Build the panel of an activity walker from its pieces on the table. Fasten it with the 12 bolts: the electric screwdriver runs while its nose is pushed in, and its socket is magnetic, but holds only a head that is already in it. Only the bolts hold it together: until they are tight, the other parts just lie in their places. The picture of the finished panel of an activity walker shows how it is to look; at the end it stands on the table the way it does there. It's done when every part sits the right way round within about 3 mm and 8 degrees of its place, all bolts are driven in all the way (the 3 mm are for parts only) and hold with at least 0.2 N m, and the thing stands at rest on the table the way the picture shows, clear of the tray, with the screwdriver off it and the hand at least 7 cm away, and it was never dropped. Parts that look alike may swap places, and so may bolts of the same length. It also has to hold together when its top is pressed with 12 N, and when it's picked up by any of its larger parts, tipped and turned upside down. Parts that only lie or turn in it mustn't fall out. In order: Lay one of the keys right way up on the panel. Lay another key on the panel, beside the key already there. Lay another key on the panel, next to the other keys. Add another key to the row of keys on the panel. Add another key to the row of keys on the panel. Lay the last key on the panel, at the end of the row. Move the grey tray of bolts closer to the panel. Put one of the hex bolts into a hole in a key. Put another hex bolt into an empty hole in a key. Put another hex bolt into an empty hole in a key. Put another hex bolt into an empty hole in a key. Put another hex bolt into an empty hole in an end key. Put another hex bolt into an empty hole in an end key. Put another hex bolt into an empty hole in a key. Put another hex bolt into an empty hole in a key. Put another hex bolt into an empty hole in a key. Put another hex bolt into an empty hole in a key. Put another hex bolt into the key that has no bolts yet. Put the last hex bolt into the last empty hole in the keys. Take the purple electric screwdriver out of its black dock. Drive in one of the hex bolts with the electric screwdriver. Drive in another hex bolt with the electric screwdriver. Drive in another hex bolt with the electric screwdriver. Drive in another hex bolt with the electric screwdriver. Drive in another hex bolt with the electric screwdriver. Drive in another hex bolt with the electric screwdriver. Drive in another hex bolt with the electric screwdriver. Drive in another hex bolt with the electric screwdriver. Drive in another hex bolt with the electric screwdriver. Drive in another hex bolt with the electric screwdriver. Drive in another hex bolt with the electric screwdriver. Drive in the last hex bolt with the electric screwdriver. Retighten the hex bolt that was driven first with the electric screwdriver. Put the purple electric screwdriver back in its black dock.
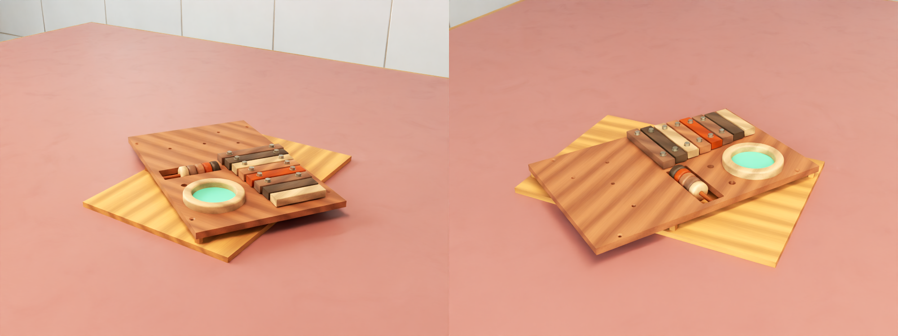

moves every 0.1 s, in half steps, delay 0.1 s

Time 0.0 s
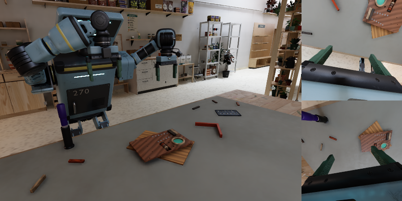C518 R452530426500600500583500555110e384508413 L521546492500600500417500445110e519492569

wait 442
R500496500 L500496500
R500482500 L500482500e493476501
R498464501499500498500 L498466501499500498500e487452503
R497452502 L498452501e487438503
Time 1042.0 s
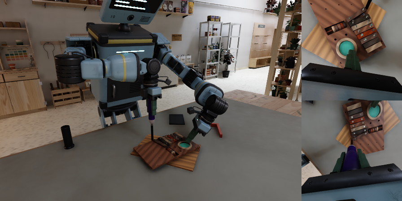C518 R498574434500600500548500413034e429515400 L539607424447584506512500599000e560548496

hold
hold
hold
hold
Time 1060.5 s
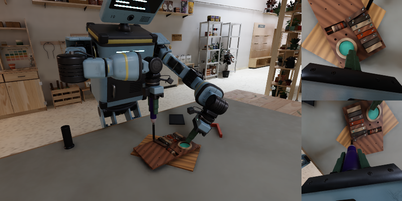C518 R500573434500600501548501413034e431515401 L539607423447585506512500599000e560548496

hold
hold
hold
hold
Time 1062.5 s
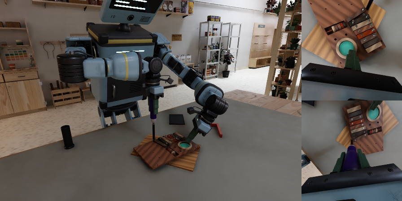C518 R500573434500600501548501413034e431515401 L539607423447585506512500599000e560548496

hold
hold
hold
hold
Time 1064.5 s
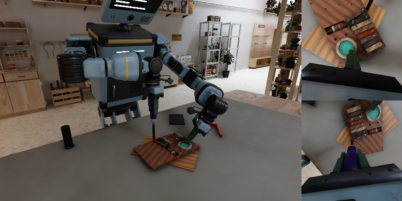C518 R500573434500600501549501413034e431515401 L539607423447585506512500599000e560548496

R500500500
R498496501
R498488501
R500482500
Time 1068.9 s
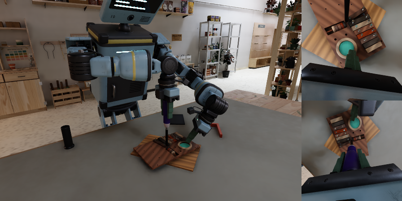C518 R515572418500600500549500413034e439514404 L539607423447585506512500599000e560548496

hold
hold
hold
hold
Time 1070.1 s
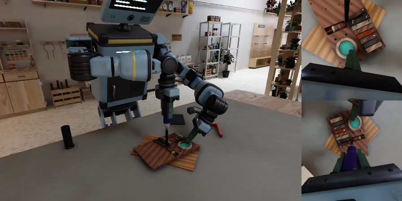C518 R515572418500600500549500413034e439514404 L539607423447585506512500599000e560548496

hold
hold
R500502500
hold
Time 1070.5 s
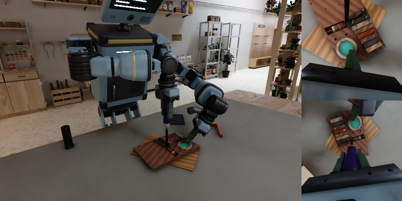C518 R515572418500600500549500413034e439514404 L539607423447585506512500599000e560548496

R502502499
hold
R502502499
R500502497
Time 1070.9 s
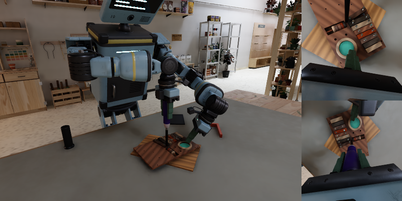C518 R515572418500600500548500413034e439514404 L539607423447585506512500599000e560548496

R500502497
R500502497
R500504500
hold
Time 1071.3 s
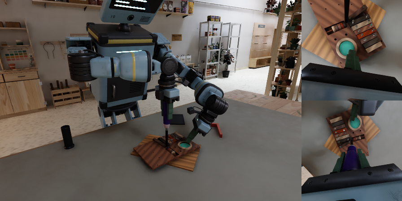C518 R515573418500600500549500413034e439514404 L539607423447585506512500599000e560548495

R502500499
hold
hold
hold
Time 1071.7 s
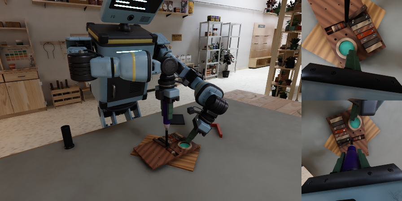C518 R515573418500600500548500413034e439514404 L539607423447585506512500599000e560548496

hold
hold
hold
hold
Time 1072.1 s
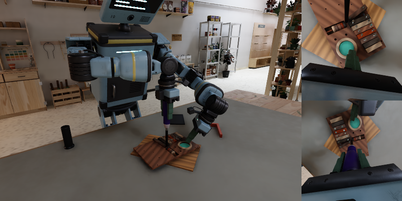C518 R515573418500600500549500413034e439514404 L539607423447585506512500599000e560548496

hold
hold
hold
hold
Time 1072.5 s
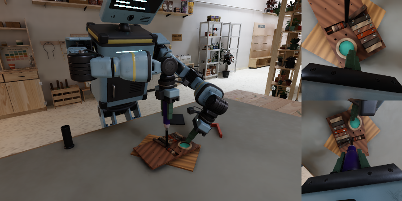C518 R515573418500600500549500413034e439514404 L539607423447585506512500599000e560548496

hold
hold
hold
hold
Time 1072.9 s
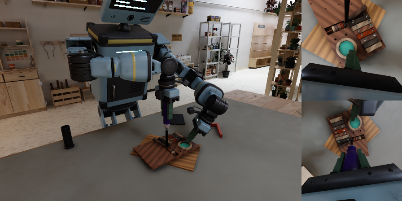C518 R515573418500600500549500413034e439514404 L539607423447585506512500599000e560548496

hold
hold
hold
hold
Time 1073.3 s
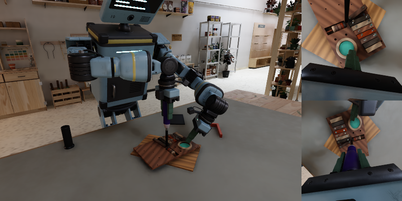C518 R515573418500600500549500413034e439514404 L539607423447585506512500599000e560548496

hold
hold
hold
hold
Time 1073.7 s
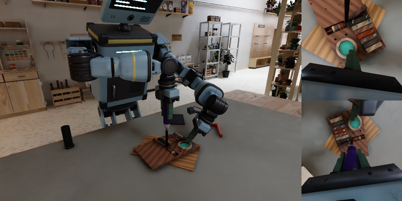C518 R515573418500600500549500413034e439514404 L539607423447585506512500599000e560548496

hold
hold
hold
hold
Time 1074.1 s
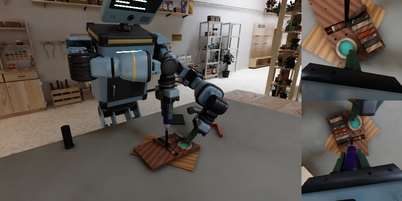C518 R515573418500600500549500413034e439514404 L539607423447585506512500599000e560548496

hold
hold
hold
hold
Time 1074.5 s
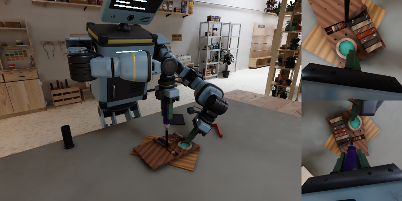C518 R515573418500600500549500413034e439514404 L539607423447585506512500599000e560548496

hold
hold
hold
hold
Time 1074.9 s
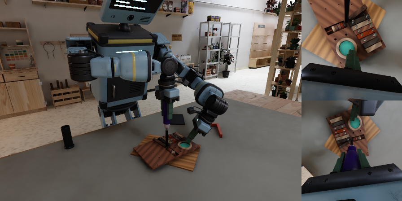C518 R515573418500600500549500413034e439514404 L539607423447585506512500599000e560548496

hold
hold
hold
hold
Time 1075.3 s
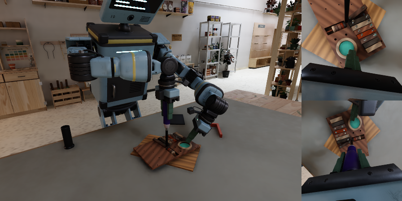C518 R515573418500600500549500413034e439514404 L539607423447585506512500599000e560548496

hold
hold
hold
hold
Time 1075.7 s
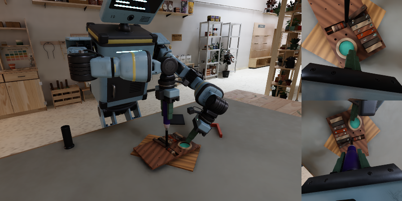C518 R515573418500600500549500413034e439514404 L539607423447585506512500599000e560548496

hold
hold
hold
hold
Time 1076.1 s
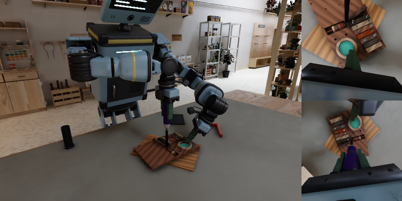C518 R515573418500600500549500413034e439514404 L539607423447585506512500599000e560548496

hold
hold
hold
hold
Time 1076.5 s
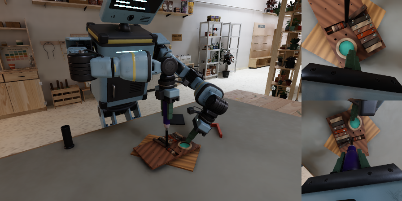C518 R515573418500600500549500413034e439514404 L539607423447585506512500599000e560548496

hold
hold
hold
hold
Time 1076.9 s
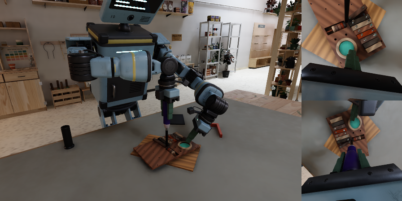C518 R515573418500600500549500413034e439514404 L539607423447585506512500599000e560548496

hold
hold
hold
hold
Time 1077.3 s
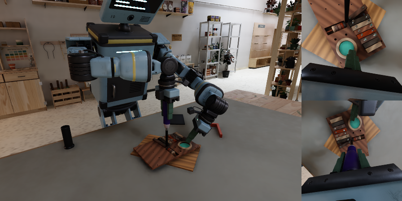C518 R515573418500600500549500413034e439514404 L539607423447585506512500599000e560548496

hold
hold
hold
hold
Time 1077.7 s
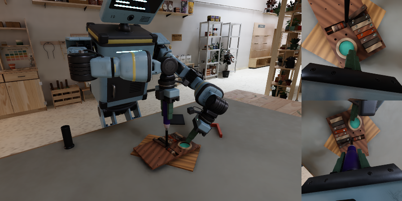C518 R515573418500600500549500413034e439514404 L539607423447585506512500599000e560548496

hold
hold
hold
hold
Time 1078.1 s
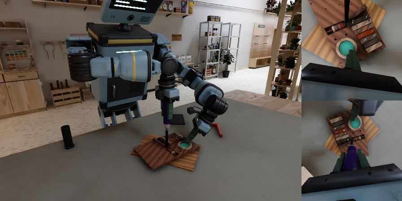C518 R515573418500600500549500413034e439514404 L539607423447585506512500599000e560548496

hold
hold
hold
hold
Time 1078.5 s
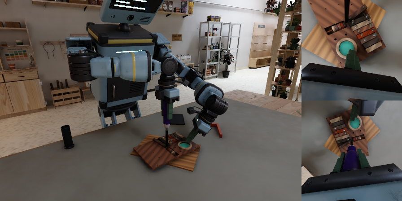C518 R515573418500600500549500413034e439514404 L539607423447585506512500599000e560548496

hold
hold
hold
hold
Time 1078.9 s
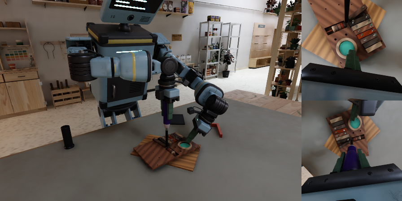C518 R515573418500600500549500413034e439514404 L539607423447585506512500599000e560548496

hold
hold
hold
hold
hold
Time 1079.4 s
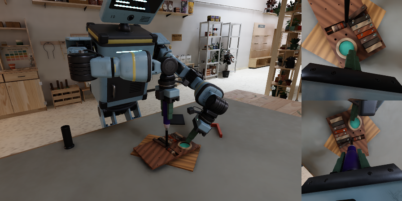C518 R515573418500600500549500413034e439514404 L539607423447585506512500599000e560548496

hold
hold
hold
hold
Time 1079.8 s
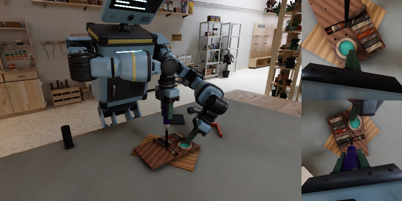C518 R515573418500600500549500413034e439514404 L539607423447585506512500599000e560548496

hold
hold
hold
hold
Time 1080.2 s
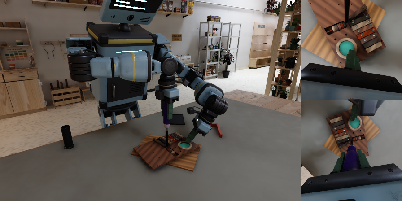C518 R515573418500600500549500413034e439514404 L539607423447585506512500599000e560548496

hold
hold
hold
hold
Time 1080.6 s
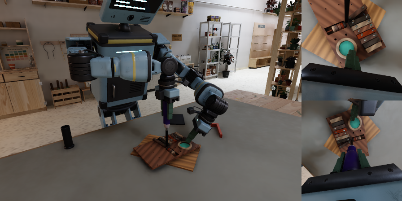C518 R515573418500600500549500413034e439514404 L539607423447585506512500599000e560548496

hold
hold
hold
R500500497
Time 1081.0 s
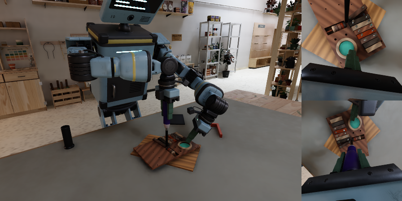C518 R515573418500600500549500413034e439514404 L539607423447585506512500599000e560548496

hold
hold
R500500497
hold
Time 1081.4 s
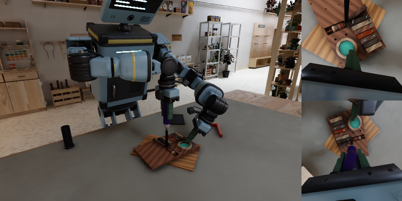C518 R515573418500600500549500413034e439514404 L539607423447585506512500599000e560548496

R500500497
R500500497
hold
hold
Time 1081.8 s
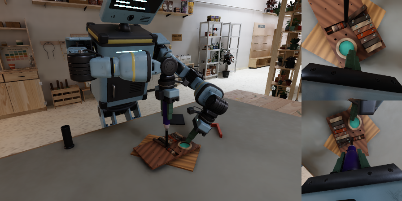C518 R515573417500600500549500413034e439514404 L539607423447585506512500599000e560548496

hold
hold
hold
hold
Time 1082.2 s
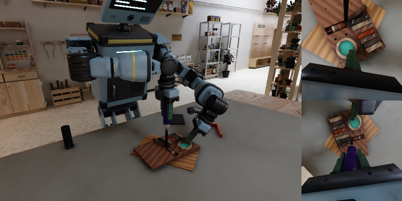C518 R514573417500600500548500413034e439514404 L539607423447585506512500599000e560548496

hold
hold
hold
hold
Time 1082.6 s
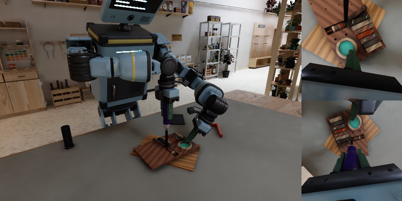C518 R514573417500600500548500413034e439514404 L539607423447585506512500599000e560548496

hold
hold
hold
hold
